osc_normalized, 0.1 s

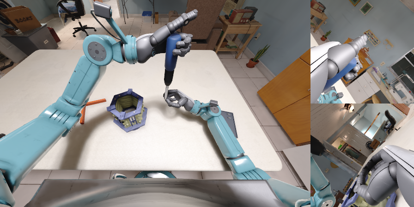R 435 -37 166, -36 91 19, 93 37 2, 0, tips 18 41 106, 19 54 107, 7 45 63. L 397 -86 398, -60 -80 0, -80 60 3, 0, tips 66 -94 80, 22 -45 80, 5 -40 77. Base. Head 0 55. Camera 168 0 524, 57 0 -82, 0 -100 0

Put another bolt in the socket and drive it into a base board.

[-0.001, -0.003, 0.012, 0.000, 0.000, 0.000, 1.00, 0.000, 0.000, 0.000, 0.000, 0.000, 0.000, 0.000, 0.000, 0.000, 0.000, 0.000, 0.000, 0.000, 0.000, 0.000, 1.00, 0.000, 0.000, 0.000, 0.000, 0.000, 0.000, 0.000, 0.000, 0.000, 0.000, 0.000, 0.000, 0.000, 0.000]
